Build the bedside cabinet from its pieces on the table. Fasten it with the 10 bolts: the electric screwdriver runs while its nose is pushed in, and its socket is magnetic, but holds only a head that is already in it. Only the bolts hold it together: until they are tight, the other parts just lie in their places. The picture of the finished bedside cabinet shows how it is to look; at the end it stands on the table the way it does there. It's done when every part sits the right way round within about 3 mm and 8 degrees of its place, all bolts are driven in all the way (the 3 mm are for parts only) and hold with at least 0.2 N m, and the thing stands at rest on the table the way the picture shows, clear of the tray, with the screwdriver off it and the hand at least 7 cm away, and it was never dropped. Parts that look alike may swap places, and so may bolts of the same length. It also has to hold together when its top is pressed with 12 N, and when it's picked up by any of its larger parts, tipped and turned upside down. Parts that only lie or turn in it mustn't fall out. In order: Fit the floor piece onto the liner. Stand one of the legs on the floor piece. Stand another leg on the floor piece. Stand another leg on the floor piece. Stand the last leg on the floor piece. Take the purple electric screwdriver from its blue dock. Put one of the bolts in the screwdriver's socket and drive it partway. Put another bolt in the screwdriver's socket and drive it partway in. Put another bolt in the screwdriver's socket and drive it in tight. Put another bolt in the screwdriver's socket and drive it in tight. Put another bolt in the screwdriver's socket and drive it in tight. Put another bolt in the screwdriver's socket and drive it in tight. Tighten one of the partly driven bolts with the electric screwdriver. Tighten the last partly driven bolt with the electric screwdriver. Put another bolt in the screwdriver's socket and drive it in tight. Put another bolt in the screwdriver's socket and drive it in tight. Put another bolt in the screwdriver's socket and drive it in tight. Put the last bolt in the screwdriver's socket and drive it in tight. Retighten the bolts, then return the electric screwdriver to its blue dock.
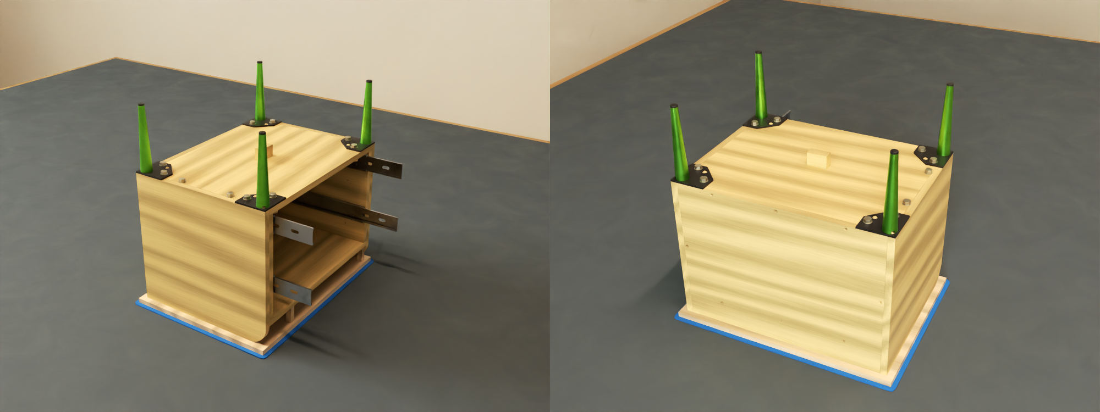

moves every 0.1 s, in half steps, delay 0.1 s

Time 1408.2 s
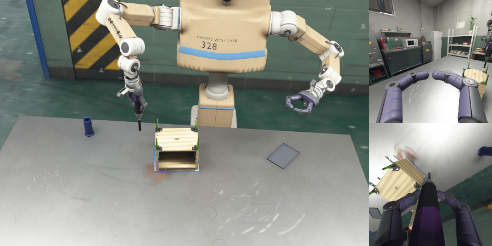C541 R465782597509599509427500569027t500474646i500518646e436691636 L623760574428501430430499572005t500511630i500489631e689757677

B499481488
R496496502500500500500 B497465479
B496454473
B496450470
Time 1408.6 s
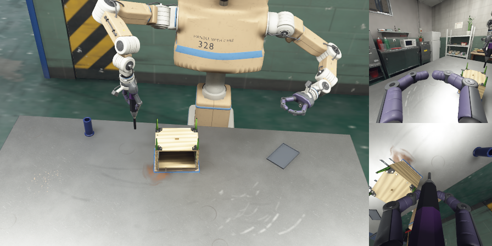C541 R456782601508599509430499571027t500474646i500518646e427691640 L613760572426501433433499574005t500511630i500489631e682757673

R498496504 B497454472
B498466479
B499481488
B500487492
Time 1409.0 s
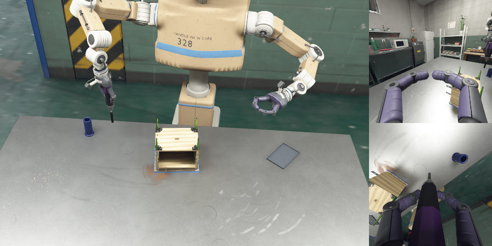C541 R430783611510599508435500576027t500474645i500518646e407691652 L584759571421501438438499579005t500511630i500489631e663757667

B501477486
B502462477
R481502505 B502453471
B502451470
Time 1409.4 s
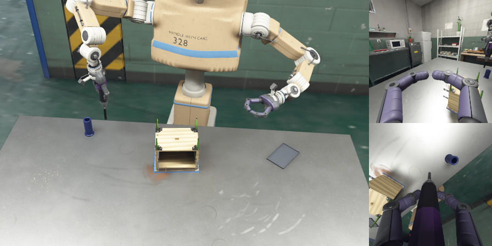C541 R421781616509599508438499579027t500474646i500518646e396691659 L574761570419501442442498581005t500511630i500489631e653757662

B501457474
B501472483
hold
hold
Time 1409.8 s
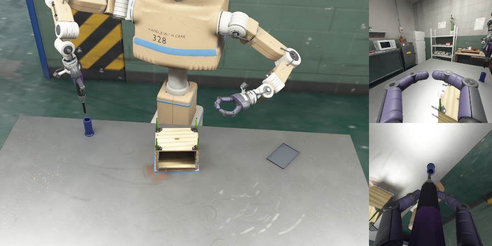C541 R396783627511599507444500583027t500474645i500518646e378691671 L545759570415501448448500585005t500511630i500489631e634757656

hold
hold
hold
hold
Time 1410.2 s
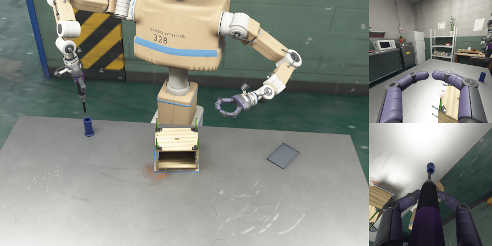C541 R398782627510599507444499583027t500474645i500518646e377691671 L547760570415501448448499585005t500511630i500489631e634757656

hold
hold
hold
hold
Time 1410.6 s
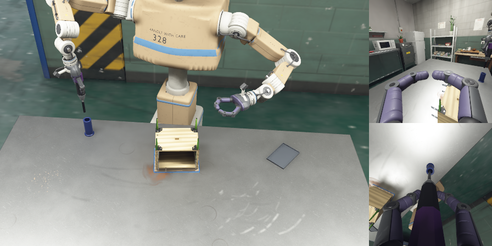C541 R397782627510599507444500583027t500474646i500518646e377691671 L546760570415501448448499585005t500511630i500489631e634757656

hold
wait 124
R501496502
R502510506
R502528508e490530494
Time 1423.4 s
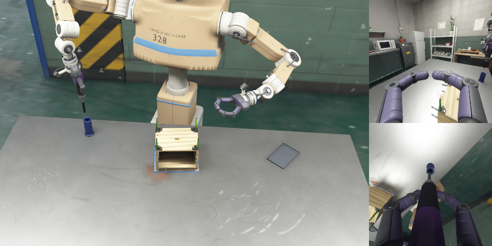C541 R397782627510599507444500583027t500474645i500518646e377691671 L546760570415501448448499585005t500511630i500489631e634757656

R503542510
R500544508
R500550508e491540490
R502558506
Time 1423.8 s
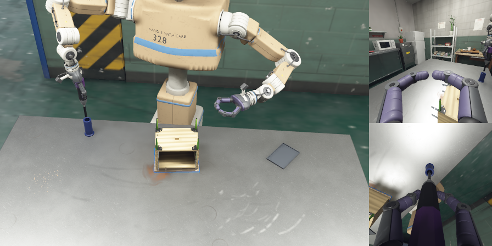C541 R398792628510599508444499583027t500474645i500518646e375697670 L546760570415501448448499585005t500511630i500489631e634757656

R501564504e494556487
R499566502
R499562502
R499554502
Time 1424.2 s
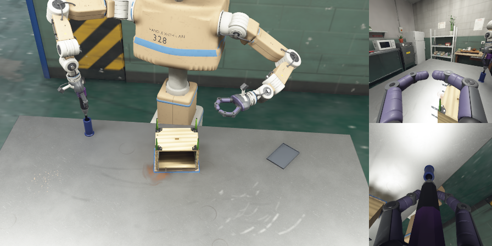C541 R397806629510599508444499583027t500474645i500518646e374707668 L546760570415501448448499585005t500511630i500489631e634757656

R501544502
R501530502
R501514502
hold
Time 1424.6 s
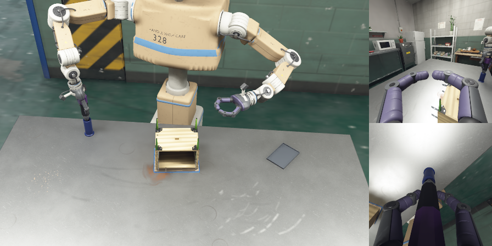C541 R397815629510599508444499583027t500474645i500518646e374713665 L546760570415501448448499585005t500511630i500489631e634757656

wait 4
R501496502
hold
R501498502
hold
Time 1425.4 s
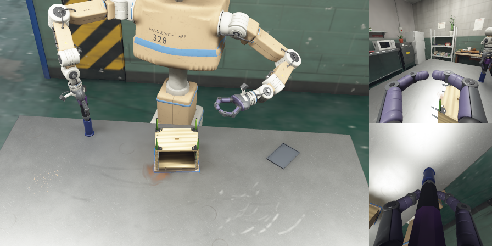C541 R397815629510599507444500583027t500474645i500518646e374714665 L546760570415501448448499585005t500511630i500489631e634757656

hold
R501496502
hold
R501498502
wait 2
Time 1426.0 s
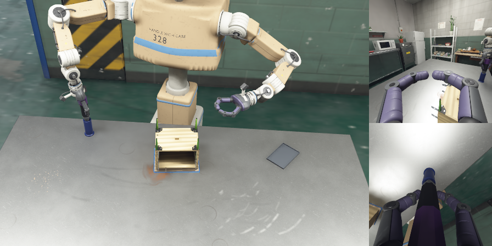C541 R397816629510599507444500583027t500474645i500518646e375714665 L546760570415501448448499585005t500511630i500489631e634757656

hold
R501496502
hold
hold
R501496502
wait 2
Re494534510
R501498502t500517495i500475489
Rt500503500i500495499
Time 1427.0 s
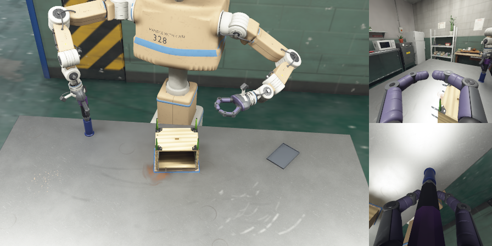C541 R398816628510599507444500583027t500474646i500518646e374716666 L546760570415501448448499585005t500511630i500489631e634757656

R501496502t500498500i500501500
Rt500497500i500503500
Rt500493499i500511499
Rt500479499i500526499
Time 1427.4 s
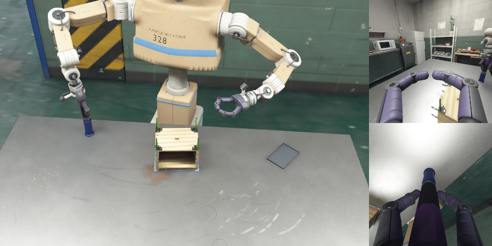C541 R398816629510599507444500583034t500471646i500521647e373719667 L546760570415501448448499585005t500511630i500489631e634757656

Rt500485500i500522500
Rt500494500i500513500
hold
hold
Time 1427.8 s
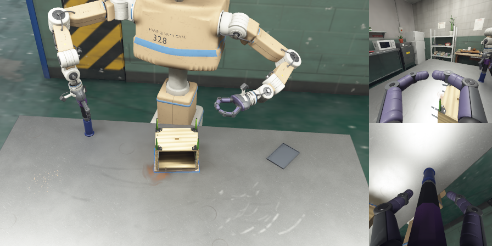C541 R398816629510599507444500583070t500456646i500543646e373718667 L546760570415501448448499585005t500511630i500489631e634757656

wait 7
R501496502t500499500
R498478501
R495452497i500502500
R493428496t500499500
R492412494t500499500e503446503
